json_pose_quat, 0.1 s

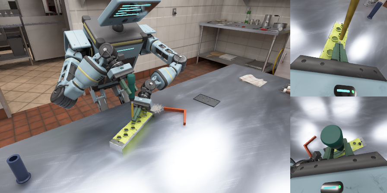R 552 -177 237, 70 14 -71, 19 -98 0, 29. L 542 -164 66, 44 -77 -47, -87 -50 0, 2. Base. Camera 1145 -542 601, -70 52 -49, 60 80 0
{"right": {"position": [0.552, -0.177, 0.237], "rotation": [0.037, -0.919, -0.089, -0.382], "gripper": 0.029}, "left": {"position": [0.542, -0.164, 0.066], "rotation": [0.258, 0.741, -0.428, 0.448], "gripper": 0.002}, "base": [0.000, 0.000, 0.000]}

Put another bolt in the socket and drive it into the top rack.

{"right": {"position": [0.552, -0.177, 0.238], "rotation": [0.037, -0.919, -0.089, -0.383], "gripper": 0.000}, "left": {"position": [0.542, -0.165, 0.062], "rotation": [0.257, 0.741, -0.428, 0.448], "gripper": 0.000}}
